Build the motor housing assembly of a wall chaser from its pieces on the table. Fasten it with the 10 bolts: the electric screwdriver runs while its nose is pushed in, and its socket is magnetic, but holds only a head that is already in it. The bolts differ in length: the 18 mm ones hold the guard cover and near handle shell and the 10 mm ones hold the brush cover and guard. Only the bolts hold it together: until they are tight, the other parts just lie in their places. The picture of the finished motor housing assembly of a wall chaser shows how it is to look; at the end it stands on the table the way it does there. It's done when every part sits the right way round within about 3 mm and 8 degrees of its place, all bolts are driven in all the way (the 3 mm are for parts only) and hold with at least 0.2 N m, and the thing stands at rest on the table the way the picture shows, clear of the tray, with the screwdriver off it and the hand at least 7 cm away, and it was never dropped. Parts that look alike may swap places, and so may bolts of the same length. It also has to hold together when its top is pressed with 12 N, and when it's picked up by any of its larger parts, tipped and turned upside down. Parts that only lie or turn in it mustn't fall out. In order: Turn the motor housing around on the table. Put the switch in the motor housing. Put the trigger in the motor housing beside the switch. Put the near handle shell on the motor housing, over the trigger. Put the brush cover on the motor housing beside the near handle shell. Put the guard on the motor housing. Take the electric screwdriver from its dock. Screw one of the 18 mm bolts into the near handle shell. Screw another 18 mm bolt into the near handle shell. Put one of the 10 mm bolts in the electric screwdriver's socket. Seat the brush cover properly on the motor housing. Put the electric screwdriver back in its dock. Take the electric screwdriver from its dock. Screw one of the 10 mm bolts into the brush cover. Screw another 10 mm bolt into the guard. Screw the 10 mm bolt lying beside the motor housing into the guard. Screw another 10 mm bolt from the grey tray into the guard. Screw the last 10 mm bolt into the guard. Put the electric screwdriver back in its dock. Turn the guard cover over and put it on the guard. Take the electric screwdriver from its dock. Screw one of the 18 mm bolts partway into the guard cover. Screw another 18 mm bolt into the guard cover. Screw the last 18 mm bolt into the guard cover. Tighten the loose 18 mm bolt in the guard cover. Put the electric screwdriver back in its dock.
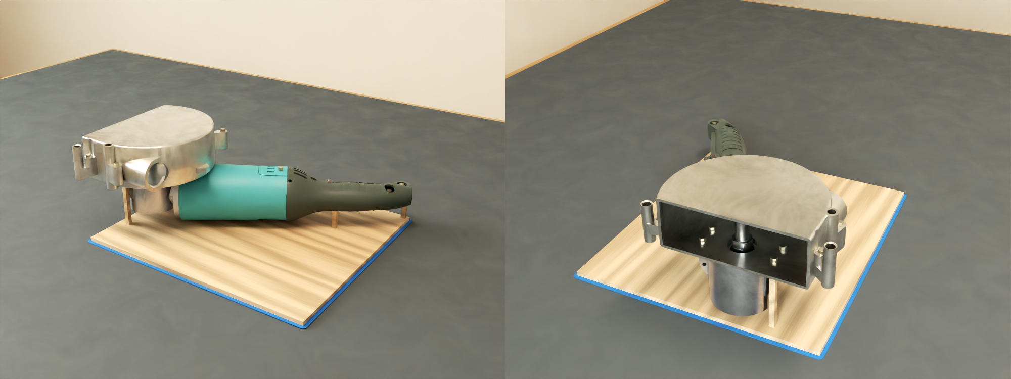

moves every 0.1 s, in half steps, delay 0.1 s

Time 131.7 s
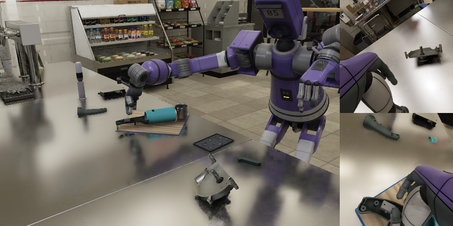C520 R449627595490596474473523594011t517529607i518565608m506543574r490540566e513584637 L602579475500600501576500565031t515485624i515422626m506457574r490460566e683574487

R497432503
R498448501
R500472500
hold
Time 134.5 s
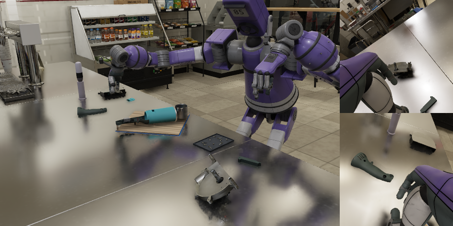C520 R424614630490596474473523593011t517529607i518565608m506543574r490540566e488579670 L577579509500600501576500565031t515485624i515422626m506457574r490460566e658574521

hold
hold
hold
hold
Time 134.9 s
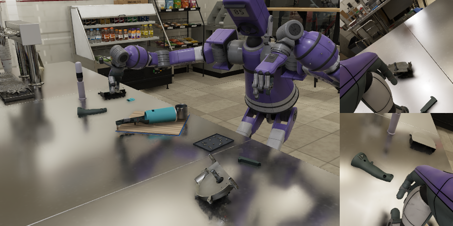C520 R424614630490596474473523594011t517529607i518565608m506543574r490540566e488579670 L578579509500600501576500565031t515485624i515422626m506457574r490460566e658574521

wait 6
Lt500501500i501498500m500500502
Lt500508501i502490501m499498516
Lt500518501i505480501m498485537
Lt500523499i506480500m499453546
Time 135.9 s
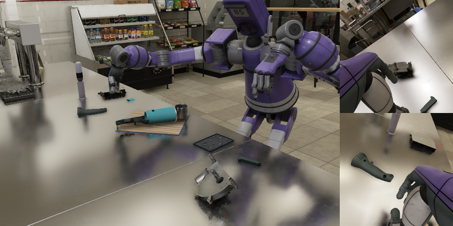C520 R424614630490596474473523594011t517529607i518565608m506543574r490540566e488579670 L578579509500600501576500565040t515490625i516414627m506457585r490460566e658574521

Lt500518497i507485497m501442531
Lm502459512
Lm501479501
hold
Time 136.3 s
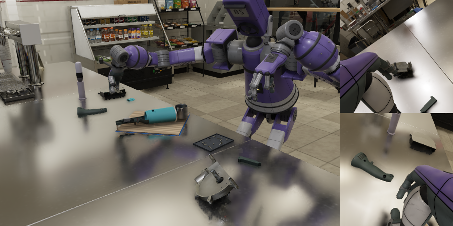C520 R424614630490596474473523594011t517529607i518565608m506543574r490540566e488579670 L578579509500600501576500565096t515512623i524395624m506397626r490460566e658574521

Lm500496499
hold
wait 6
L500504500t500491502i500507501m500504500
L499522498500498500500t500485502i500513501m500509500
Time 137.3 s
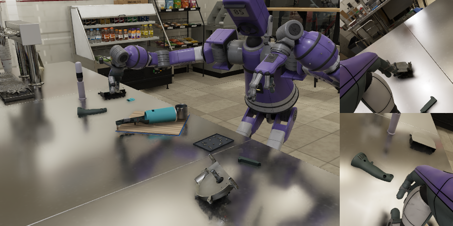C520 R424614630490596474473523594011t517529607i518565608m506543574r490540566e488579670 L578579509500600501576500565096t515512623i524395624m506393625r490460566e658574521

L499544496500494500500t500484501i500515501m500512500
L495568491500490500500t500488500i500512500m500512500
L491584486500488500500t500490500i500512500m500512500
L488590485500486500500t500488500i500512500m500512500
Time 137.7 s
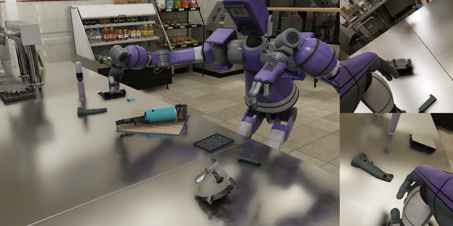C520 R424614630490596474473523594011t517529607i518565608m506543574r490540566e488579670 L577589508500600501573500568071t515494625i524411625m506406625r490460566e660578522

L488594485502486499500t500486500i500512500m500512500
L487596488500488500500i500511500m500512500
L486596490500488500500t500498500i500505500m500512500
L485594488500486500500t500498500i500503500m500505500e496532508
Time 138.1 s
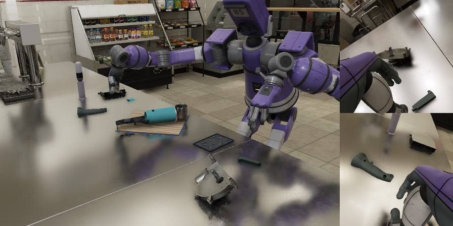C520 R424614630490596474473523594011t517529607i518565608m506543574r490540566e488579670 L574611505500600502565499576038t515479625i524428625m506424625r490460566e662588525

L487588488500486500500t500501500m501500500
L490570491500490500500t501495499i500504499m500501499
L493546494498494501500t501490498i499505499m500505499r500500497
L499524496t501486497i499507499m500507499
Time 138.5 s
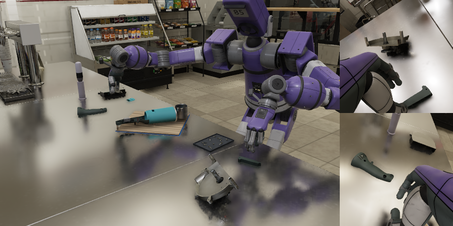C520 R424614630490596474473523594011t517529607i518565608m506543574r490540566e488579670 L572627503500600502559498581035t515478624i524430625m506427625r490460566e661593526

Lt501489498m500506499r500500497
Lt499507502i501495501m500498501r500500503
hold
hold
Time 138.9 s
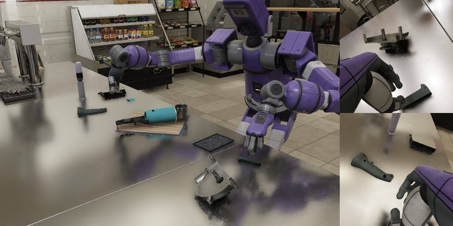C520 R424614630490596474473523594011t517529607i518565608m506543574r490540566e488579670 L572630502500600501558499581024t515471624i523433625m506432625r490460565e661594527

Lt500503500
hold
hold
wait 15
L500504500
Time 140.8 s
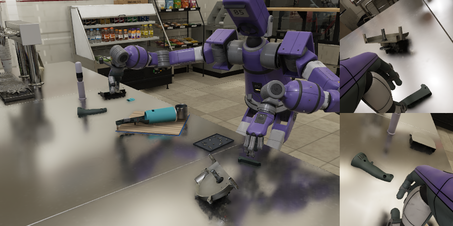C520 R424614630490596474473523594011t517529607i518565608m506543574r490540566e488579670 L572630502500600501558499581032t515477624i524430625m506430625r490460566e661594527

L501524497
L502544495501498497500
L504546499
L503534501500500500500
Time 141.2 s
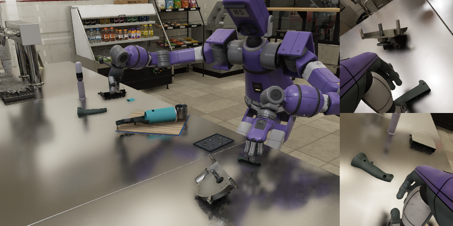C520 R424614630490596474473523594011t517529607i518565608m506543574r490540566e488579670 L572636501501600502557498582032t515477624i524430625m506430625r490460566e661596527

L503522503
L501508502
L501504502
hold
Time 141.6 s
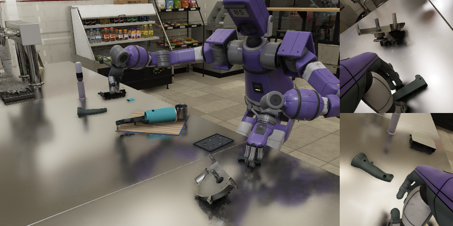C520 R424614630490596474473523594011t517529607i518565608m506543574r490540566e488579670 L572640502501600502557498582032t515477624i524430625m506430625r490460566e662598528

L500502500
hold
hold
hold
Li499500500
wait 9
Li501500500
hold
hold
hold
hold
hold
Li499500500
hold
hold
hold
Lm500499500
L500502500
L499504503
hold
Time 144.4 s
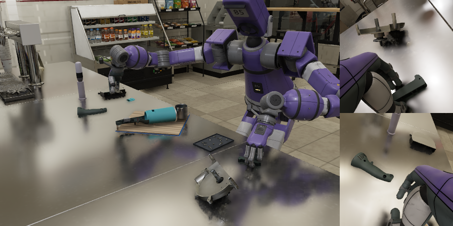C520 R424614630490596474473523594011t517529607i518565608m506543574r490540566e488579670 L572640502501600502557498582032t515477624i523430625m506429625r490460566e662598528

hold
Lt500497500i501503500m500503500
Lt500495500i501504500m500505500
Li500504500
Lt500496500i500505500m500505500
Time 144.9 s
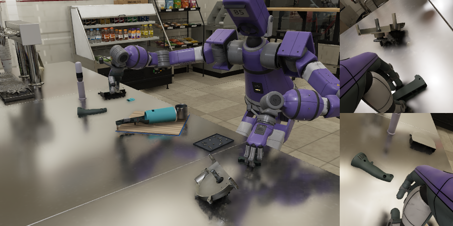C520 R424614630490596474473523594011t517529607i518565608m506543574r490540566e488579670 L572640502501600501557499582025t515472624i524431626m506433625r490460566e662598528

Lt500496500i500506500m500505500
Li500506500m500505500
Lt500497500i500507499m500505500
Lt500496500i500509499m500505500
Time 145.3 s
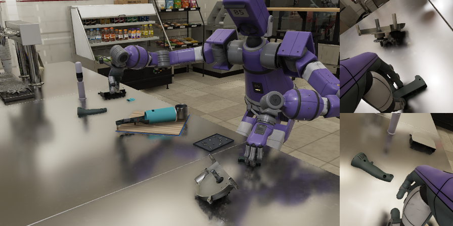C520 R424614630490596474473523594011t517529607i518565608m506543574r490540566e488579670 L572640502500600501557499582018t515469624i524433626m506439625r490460566e661598528

Lm500501500
Lt500501500i499507500m500499500
Li499507500
Li499508499
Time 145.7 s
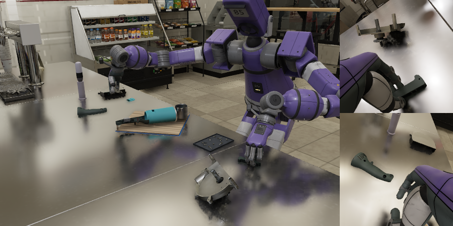C520 R424614630490596474473523594011t517529607i518565608m506543574r490540566e488579670 L572640502500600501557499582015t515469625i524440627m506439626r490460566e661598528

Lt500494499i499505498m500503499
Lt501485496i498508496m500507497r500500497
Lt502478492i498511495m499510495
Lt503479492i498513495m499510495r500500497
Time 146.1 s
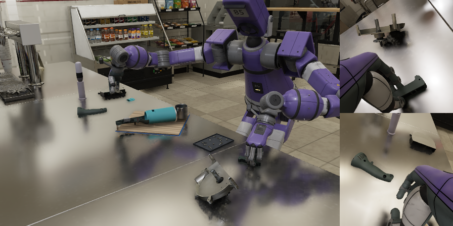C520 R424614630490596474473523594011t517529607i518565608m506543574r490540566e488579670 L572640502500600501557499582010t515466624i524441626m506441625r490459565e661598528

Lr500500497
Lt502482493r500500497
Lr500500497
Lr500500497
